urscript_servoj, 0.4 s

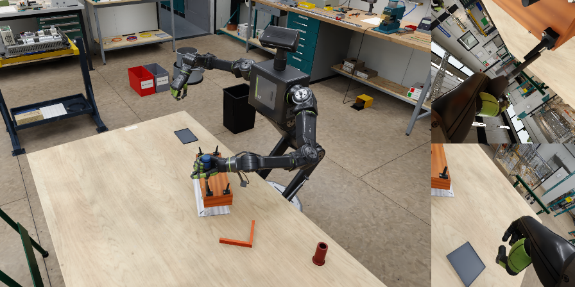R joints 62 75 -42 120 80 -76 22, 442 -303 252, 0 0 -100, 94 33 0, 2, tips 18 35 107, 18 59 108, 6 43 74, -10 40 66, -21 39 60. L joints 52 46 -35 73 -73 37 40, 705 307 253, 99 0 -14, 1 99 12, 0, tips 16 -43 124, 17 -52 123, 6 -42 77, -10 -38 74, -23 -36 71. Torso joints 377. Base. Camera 1196 1208 1103, -45 -69 -56, -84 54 2
servoj([1.0738, 1.3034, -0.7389, 2.0883, 1.3882, -1.3333, 0.3844]) # right
rq_move(251) # right
set_thumb([0.018, 0.035, 0.107]) # right
set_index([0.018, 0.059, 0.108]) # right
set_middle([0.006, 0.043, 0.074]) # right
set_ring([-0.010, 0.040, 0.066]) # right
set_little([-0.021, 0.039, 0.060]) # right
servoj([0.9005, 0.8087, -0.6063, 1.2706, -1.2740, 0.6405, 0.7026]) # left
rq_move(255) # left
set_thumb([0.016, -0.043, 0.124]) # left
set_index([0.017, -0.052, 0.123]) # left
set_middle([0.006, -0.042, 0.077]) # left
set_ring([-0.010, -0.038, 0.074]) # left
set_little([-0.023, -0.036, 0.071]) # left
set_torso([0.377])
set_base([0.000, 0.000, 0.0000])

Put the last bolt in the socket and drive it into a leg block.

servoj([1.0734, 1.3052, -0.7384, 2.0897, 1.3891, -1.3325, 0.3846]) # right
servoj([0.9044, 0.8171, -0.6063, 1.2778, -1.2739, 0.6437, 0.7124]) # left
set_thumb([0.018, -0.057, 0.118]) # left
set_index([0.019, -0.041, 0.117]) # left
set_middle([0.006, -0.042, 0.073]) # left
set_ring([-0.010, -0.041, 0.066]) # left
set_little([-0.021, -0.039, 0.060]) # left
set_base([0.000, 0.000, 0.0001])
